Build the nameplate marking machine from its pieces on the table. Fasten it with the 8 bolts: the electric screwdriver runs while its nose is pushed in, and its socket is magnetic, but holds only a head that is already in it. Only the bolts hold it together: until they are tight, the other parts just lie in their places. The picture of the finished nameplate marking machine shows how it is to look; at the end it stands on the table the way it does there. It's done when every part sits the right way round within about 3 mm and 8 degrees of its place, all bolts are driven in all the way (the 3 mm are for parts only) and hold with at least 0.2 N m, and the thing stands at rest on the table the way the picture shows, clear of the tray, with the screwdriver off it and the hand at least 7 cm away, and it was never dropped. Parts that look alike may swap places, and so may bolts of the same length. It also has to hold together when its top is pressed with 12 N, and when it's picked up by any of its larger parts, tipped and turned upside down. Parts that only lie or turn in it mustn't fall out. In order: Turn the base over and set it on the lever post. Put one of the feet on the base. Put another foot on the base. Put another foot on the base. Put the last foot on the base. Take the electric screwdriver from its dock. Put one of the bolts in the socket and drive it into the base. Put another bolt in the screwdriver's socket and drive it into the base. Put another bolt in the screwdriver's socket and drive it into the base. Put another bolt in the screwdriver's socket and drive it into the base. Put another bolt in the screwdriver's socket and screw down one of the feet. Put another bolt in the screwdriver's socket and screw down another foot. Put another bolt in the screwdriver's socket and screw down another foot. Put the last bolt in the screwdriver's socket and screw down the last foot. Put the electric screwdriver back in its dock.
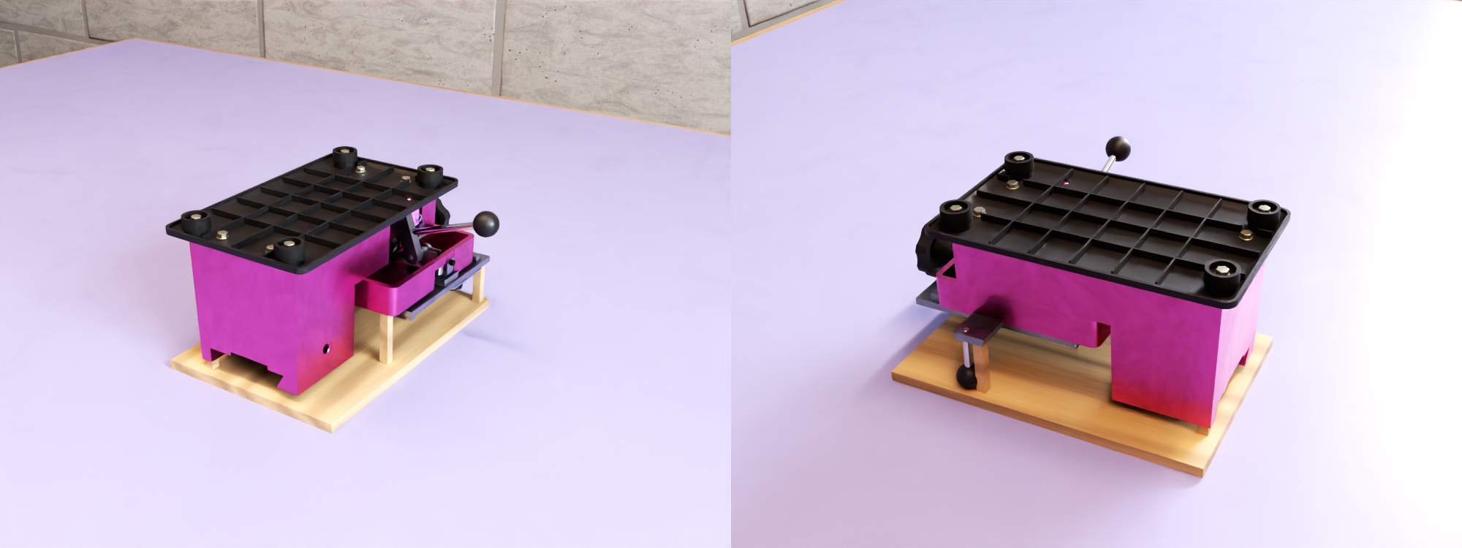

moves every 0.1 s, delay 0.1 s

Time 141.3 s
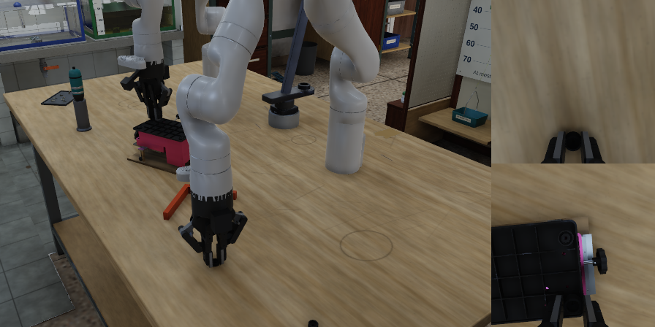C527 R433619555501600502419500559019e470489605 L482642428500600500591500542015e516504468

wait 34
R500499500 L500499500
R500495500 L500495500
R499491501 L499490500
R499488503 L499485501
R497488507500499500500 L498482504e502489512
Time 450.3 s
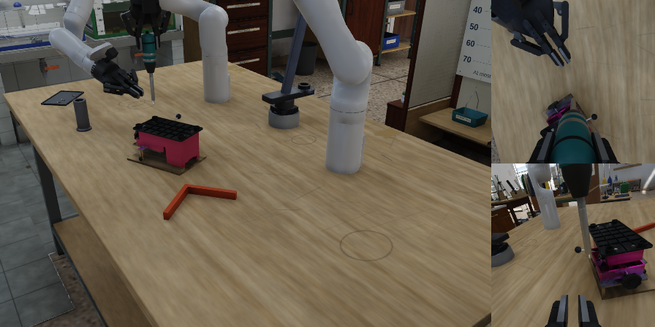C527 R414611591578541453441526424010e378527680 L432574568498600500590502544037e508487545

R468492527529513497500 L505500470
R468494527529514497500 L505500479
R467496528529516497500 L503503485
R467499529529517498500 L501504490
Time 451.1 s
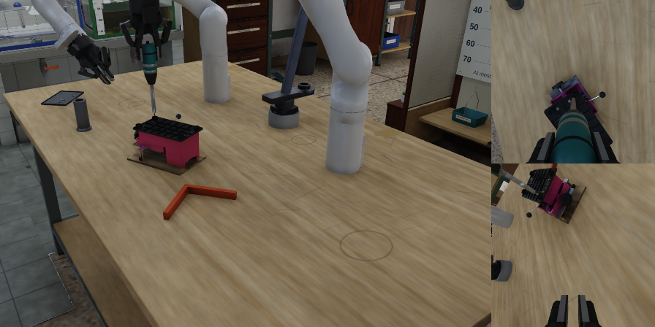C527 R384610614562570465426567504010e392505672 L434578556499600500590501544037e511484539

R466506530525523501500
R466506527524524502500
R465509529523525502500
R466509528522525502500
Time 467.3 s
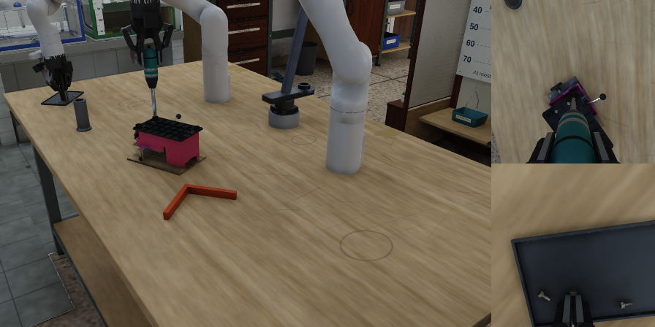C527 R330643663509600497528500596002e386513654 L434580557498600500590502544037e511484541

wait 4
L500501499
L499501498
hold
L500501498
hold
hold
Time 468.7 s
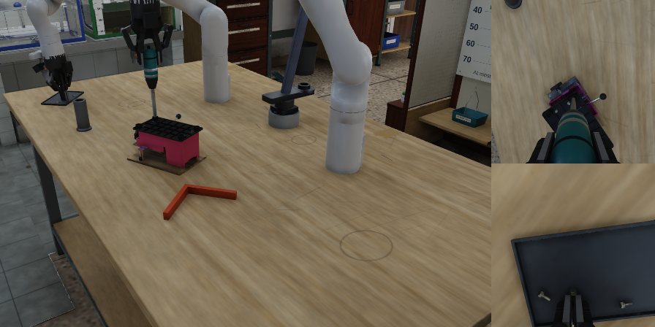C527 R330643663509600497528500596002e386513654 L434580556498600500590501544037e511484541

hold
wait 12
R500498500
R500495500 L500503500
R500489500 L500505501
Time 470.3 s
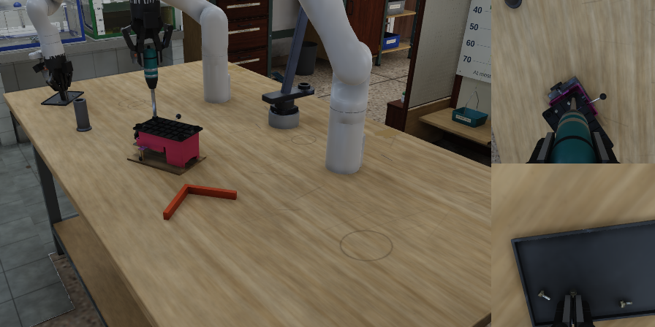C527 R330642663509600497528500596002e387513654 L434581556499600500590502544037e511484541

R501483499499499499500 L500507501
R504480496499496498500 L500507501
R509482493498492497500
R515484487496488496500
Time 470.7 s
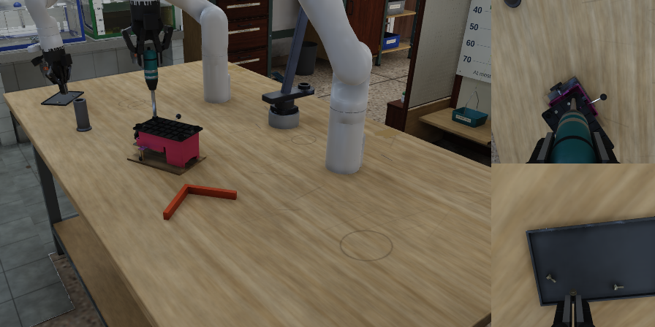C527 R332634661511599496522502598002e390509655 L434581557499600499590501544037e510484541

R522484483493483495500 L500505500
R527483478491478494500
R532481474489473492500 L500505500
R536481470487470491500
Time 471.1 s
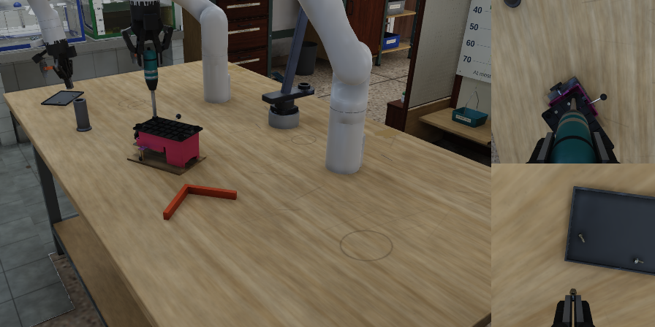C527 R343627651522597489491513599002e393504658 L434582556499600500590501544037e510485541

R536480470484470492500
R537482469483470493500 L500505500
R537484469482471494500
R537486468480472495500 L500505500
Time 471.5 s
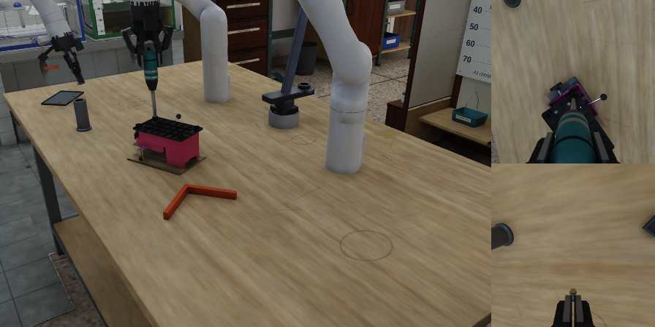C527 R358619637538590480453538580002e396502663 L434582556499600500590501544037e510485541

R537489470479473495500
R537490470478473496500 L500505501
R538492470477474496500
R537493469476475497500 L500506501
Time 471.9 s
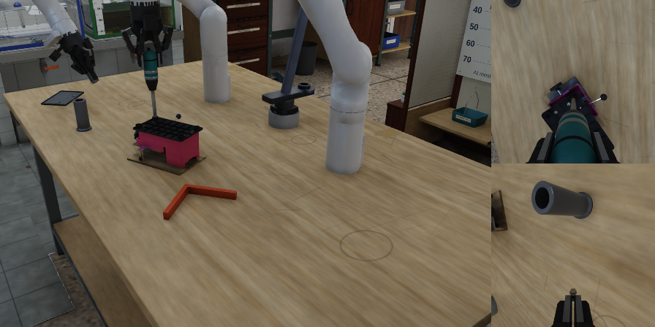C527 R375614623553580471430560539002e395502668 L434582556499600499590501544037e510485541

R537494470475476498500
R537496470474477499500
R536498470473479500500
R537499469473480500500
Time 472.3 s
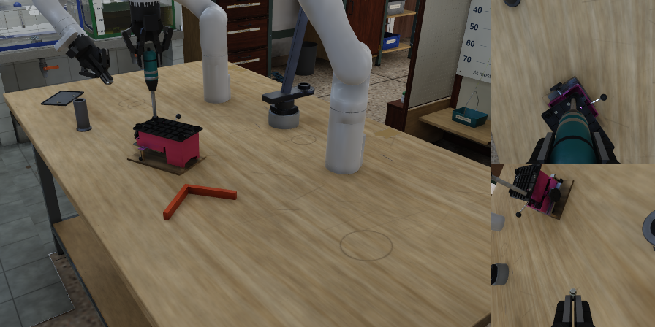C527 R391612610565567463426566489002e391507673 L434582556499600499590501544037e510485541

R536500470472481501500
R535503471472483501500
R535504471471484502500 L500505500
R536505470470485502500e475544522
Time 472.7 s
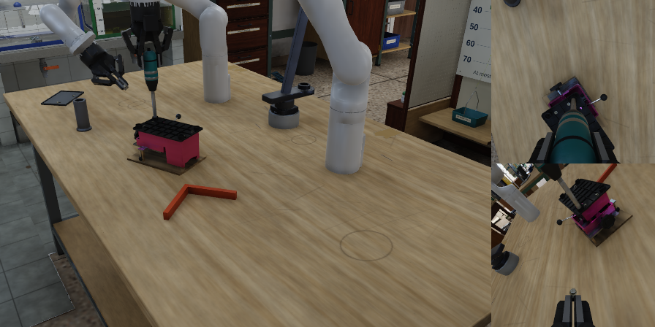C527 R407611597574552458433550445002e384517677 L434582556499600500590501544037e510485541

R535506471470486502500 L500505500
R533508473471488503500e476552515
R529508475473491503500
R524508479478494502500
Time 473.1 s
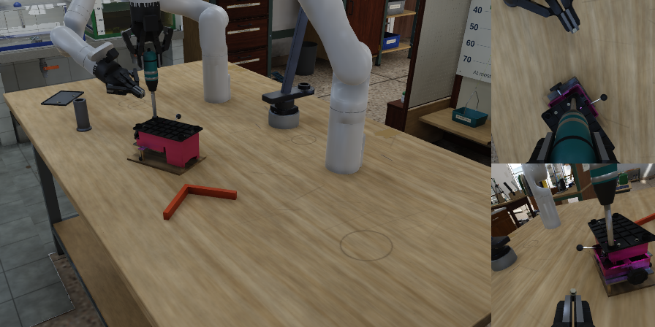C527 R422613586581536453445517418002e374538684 L434582556499600500590501544037e510485541

R517507484484496502500 L500505501
R512506490490497501500
R506504495494499501500
R503502497 L500505500
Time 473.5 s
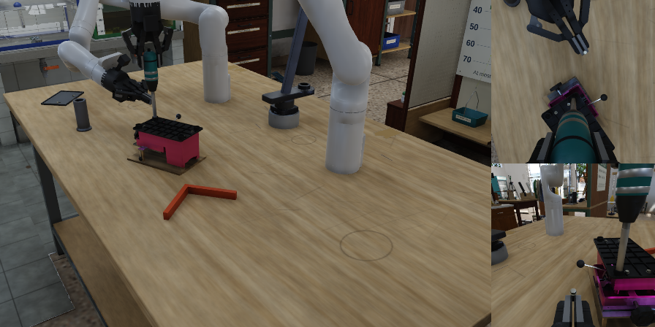C527 R427615581582529451449501414002e371549684 L434582556499600499589501545037e510485541

hold
hold
hold
hold
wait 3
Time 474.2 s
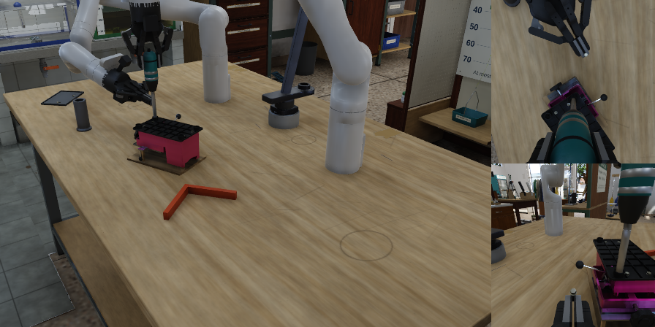C527 R427616581582529451448501414002e371549684 L434582556499600500590501544037e510485541

hold
hold
hold
hold
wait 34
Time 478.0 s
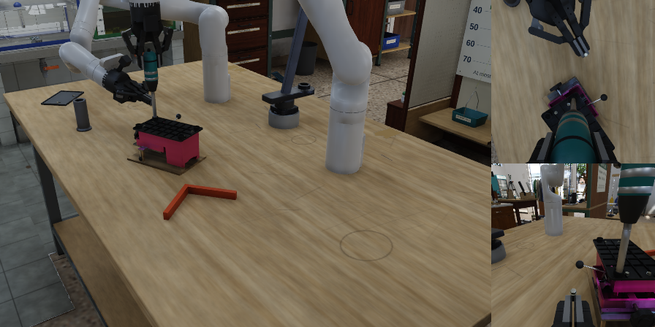C527 R427616581582529451448501414002e371549684 L434582556499600500590501544037e510485541

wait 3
L500504501
L500500501
L500493501
L500485503
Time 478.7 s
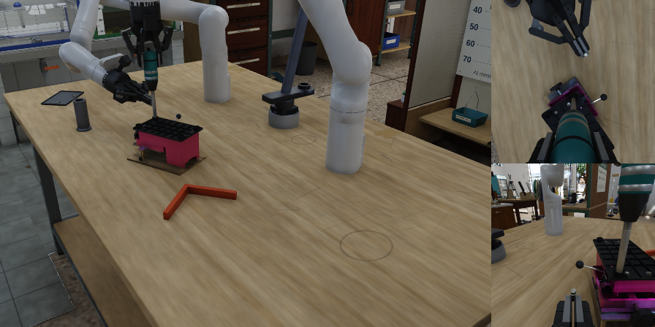C527 R427616581582529451448501414002e371549684 L434582557499600499590501544037e510485541

L499478507
L497475516500501500500
L495484524500502500500
L493488535500502500500
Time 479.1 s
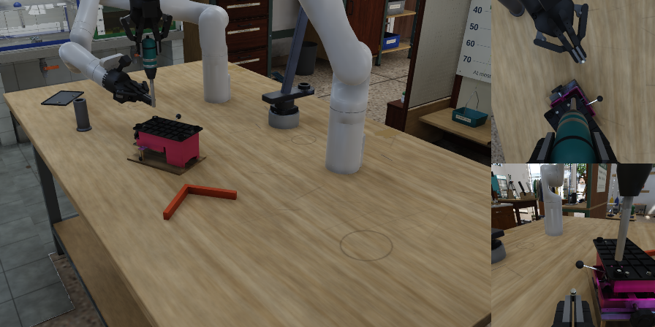C527 R427616581582529451448501414002e371549684 L433574562499600500590501543037e510485543

L491486539500502500500
L492488538500502500500
L494492529
L496495520
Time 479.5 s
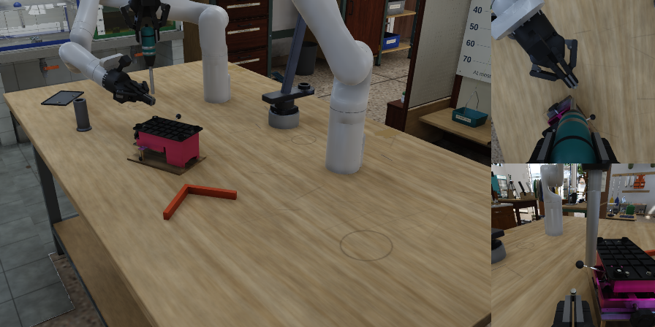C527 R428616581582529451449501414002e371548684 L430569576499600499591502541037e506489548

L497500511
L498502505
L499502501501501500500
L500501500
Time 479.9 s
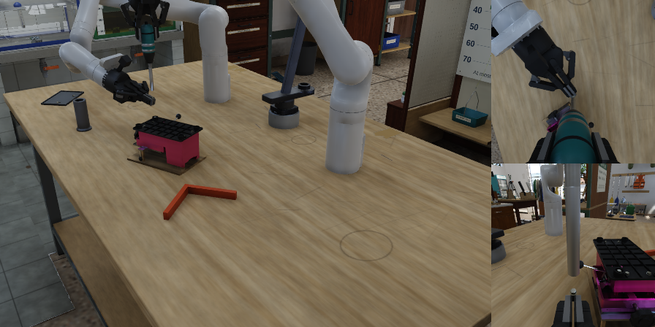C527 R427616581582529451448501414002e371548684 L429570581498600500591501541037e503491551

L500500499500500500500
hold
hold
hold
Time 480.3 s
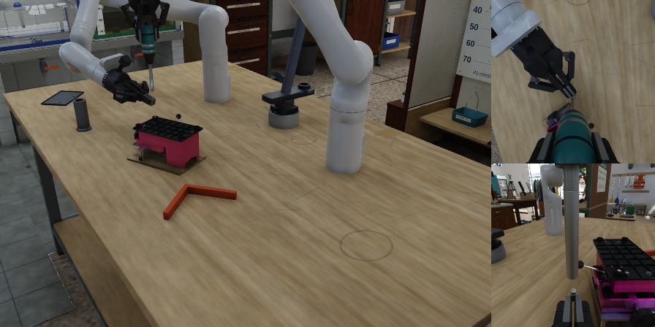C527 R427616581582529451448501414002e371549684 L429570581498600500591501541037e503491551

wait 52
L500501500
L500505500
L501508499
L501509499
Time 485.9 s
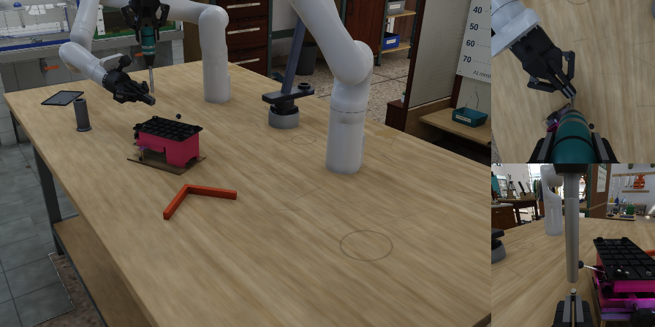C527 R427616581582529451448501414002e371549684 L429572580499600500591501541037e503491551

L500505500
L500503500
L500501500
L500501500
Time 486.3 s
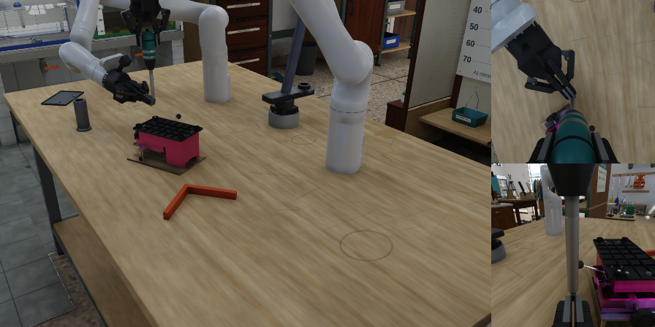C527 R427616581582529451448501414002e371549684 L430575580498600500591501541037e504491551

L500501500
L500501500
L500501500
L500500500
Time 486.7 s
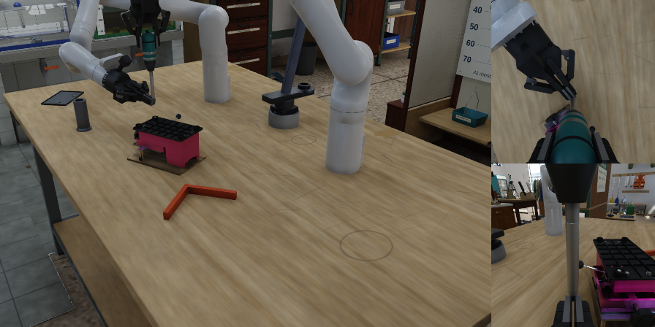C527 R427616581582529451448501414002e371549684 L429575580498600500591502541037e504491551

hold
R500499500
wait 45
R500500500500500500514
R500500500500500500504
R498500501 L500499500
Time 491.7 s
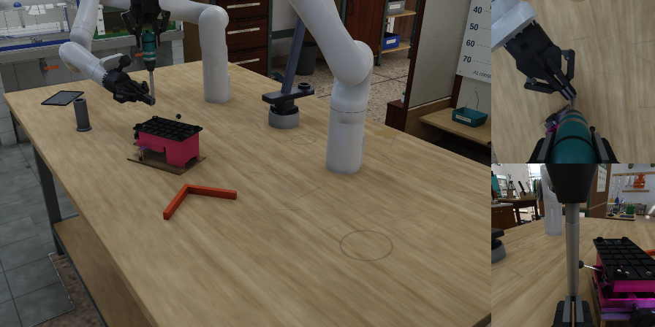C527 R428615581582529451448501414018e371548684 L430575580499600500591501541037e503491551

R495499504 L499496500
R490497506 L499494499
R486495509502500500500 L500493496
R483494511505501500500 L500494491
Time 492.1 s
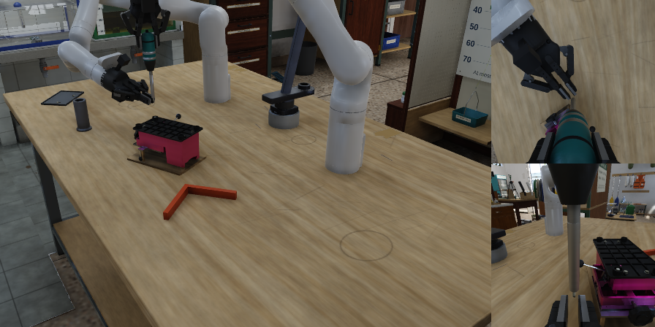C527 R425615583582529451448501414010e371547686 L429574580499600500591501541037e504491551

R481494513510502500500 L498496484
R479493516514504500500 L498499477
R475492520519506500500 L497501469
R468492525523508500500 L496500463
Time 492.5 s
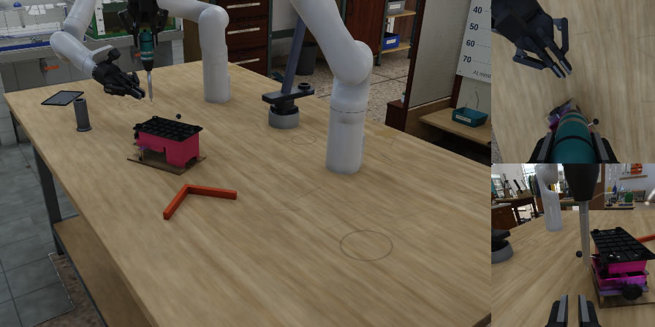C527 R416612589580537453444515418010e376534687 L429574572499600500591501541037e504489546

R464492528526509501500 L495500456
R461493530528511502500 L495500455
R460495530528513502500 L496500458e501497486
R460498530527515502500 L497500465
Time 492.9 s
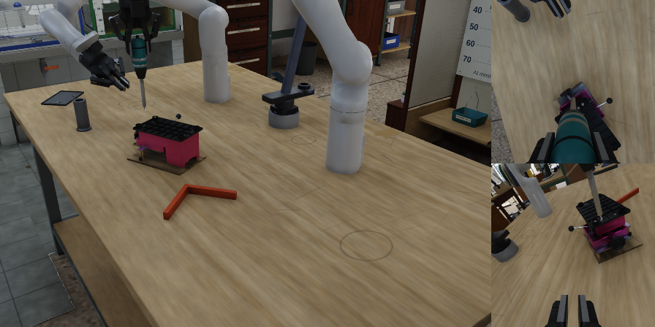C527 R400609600572556459433542439010e385517683 L427574554498600500591501541037e505488538

R460500530527516503500 L498500472
R460501530526517503500 L498501479
R460503530525517504500 L499504487
R460507531524518505500 L499506494
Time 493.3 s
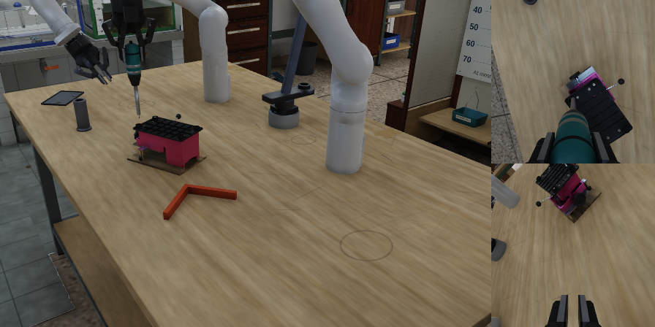C527 R383610613561572467421556477010e390508677 L426575543498600500591501541037e505487535

R459508530523520506500 L500507497
R459511531523521506500 L500504499
R460512531522521507500
R460515531520522508500
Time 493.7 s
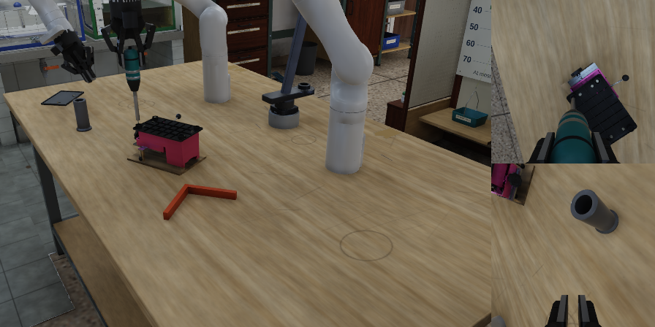C527 R365614627547586478416551520010e392505672 L426578542499600500591501541037e504488535

R459517532519523510500
R460519531518523510500
R459520531517524511500
R460522529515524511500
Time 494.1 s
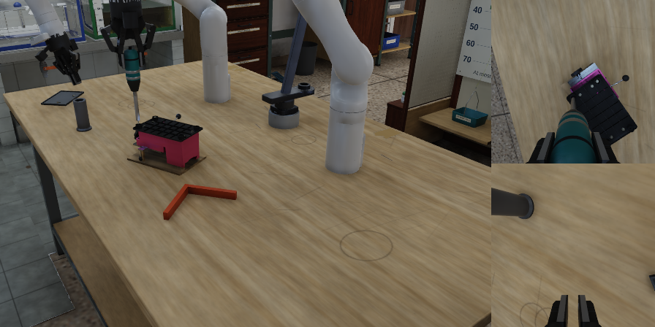C527 R347622641530595490425530559010e392506666 L426578542498600500591501541037e504488535

R464523527513522511500
R469522523511519510500
R475519519508515509500
R481517513506511507500
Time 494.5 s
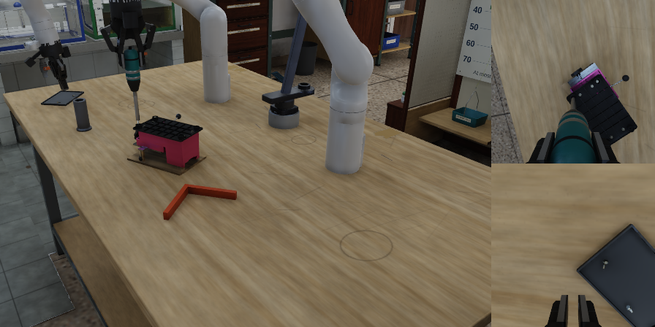C527 R332631653515599501445508583010e389509662 L426578542498600500591501541037e504488535

R489517508504507505500
R495517503502503503500
R498514501
R500510500
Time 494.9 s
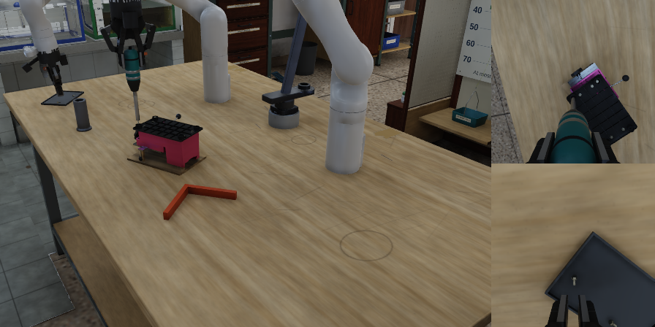C527 R328637656509600504453501588010e387511660 L426578542498600500591501541037e504488535

R500505500500500500500
hold
R500500500
hold
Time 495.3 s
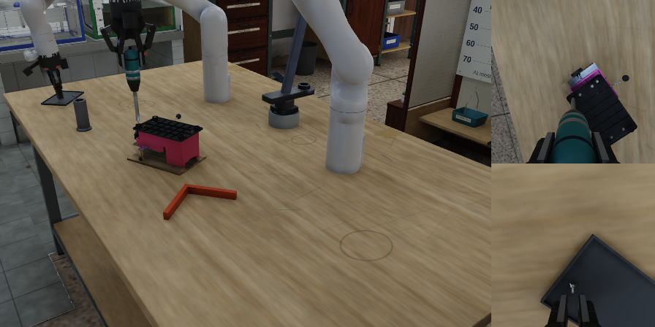C527 R328639656509600504453500588010e387512660 L426578542498600500591501541037e504488535

hold
hold
hold
hold
hold
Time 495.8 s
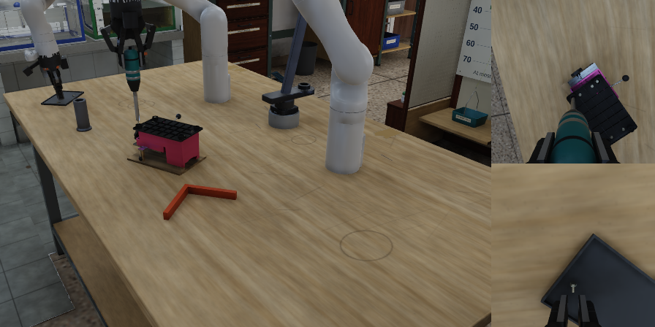C527 R328639656509600504453501588010e387512660 L426578542498600500591501541037e504488535

hold
hold
hold
hold
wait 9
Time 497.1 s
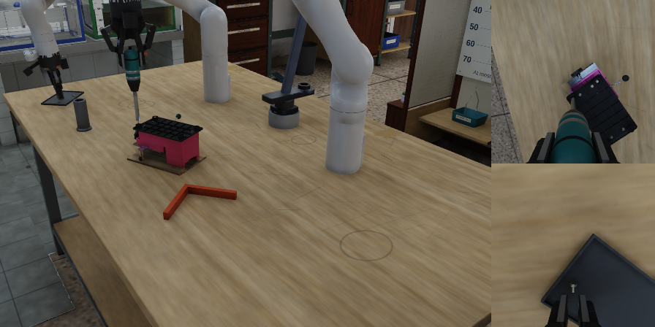C527 R328639656509600504453501588010e387512660 L426578542498600500591501541037e504488535

hold
hold
hold
hold
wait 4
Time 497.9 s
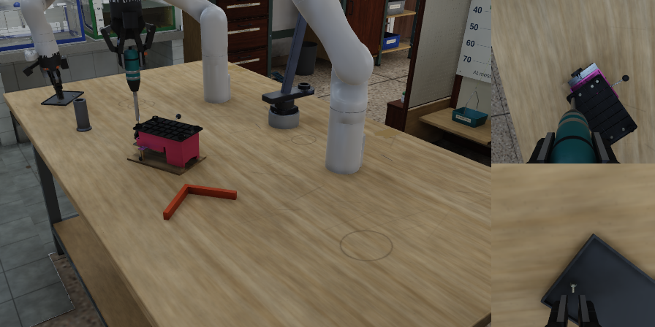C527 R328639656509600504453501588010e387512660 L426578542498600500591501541037e504488535

hold
hold
hold
hold
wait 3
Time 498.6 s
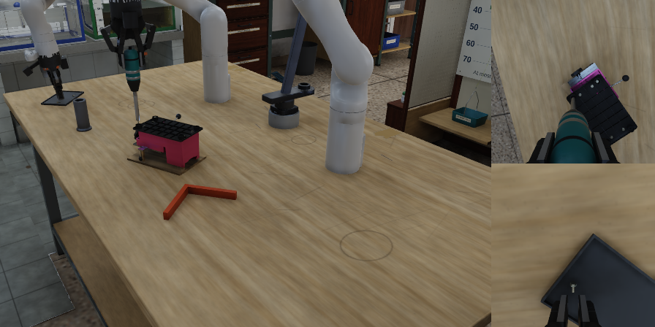C527 R328639656509600504453501588010e387512660 L426578542498600500591501541037e504488535

hold
hold
hold
hold
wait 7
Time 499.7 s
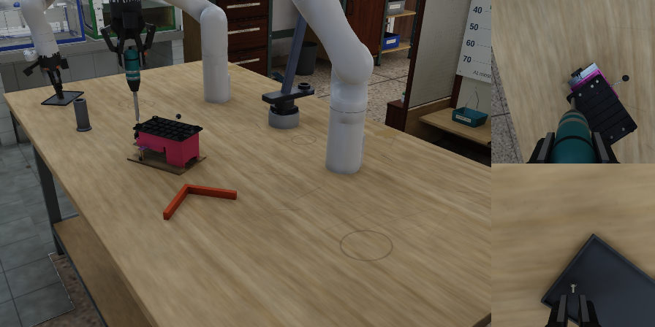C527 R328639656509600504453501588010e387512660 L426578542498600500591501541037e504488535

hold
hold
hold
hold
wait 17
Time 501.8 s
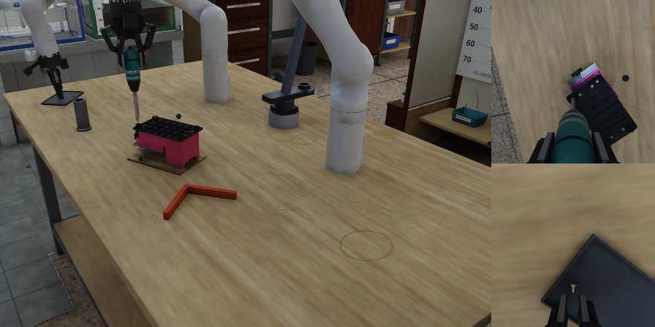C527 R328639656509600504453501588010e387512660 L426578542498600500591501541037e504488535

hold
hold
hold
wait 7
R500502500500501500500 L500500500
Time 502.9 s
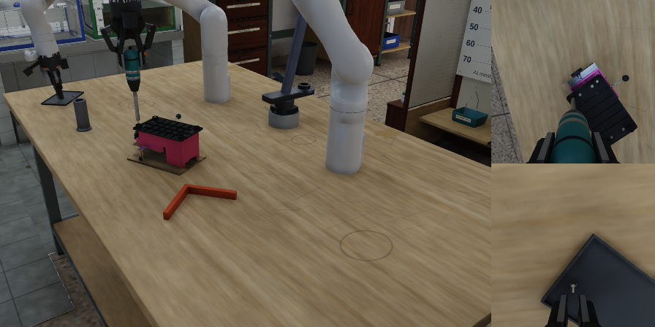C527 R328639656509600504453501588010e387512660 L426578542498600500591501541037e504488535

R500503500 L500501500
R500506500500502500500 L500501500
R500507499500502500500 L500501500
R501507500 L500501500
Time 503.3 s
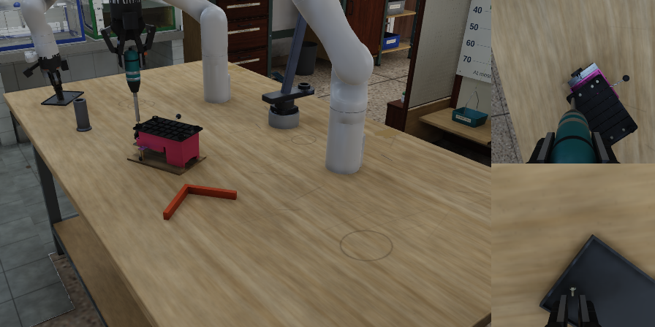C527 R328641656509600504455501589010e386513660 L426578542498600500591501541037e504488535

R500505499 L500501500
L500501500
R500501500500500500490
L500501500
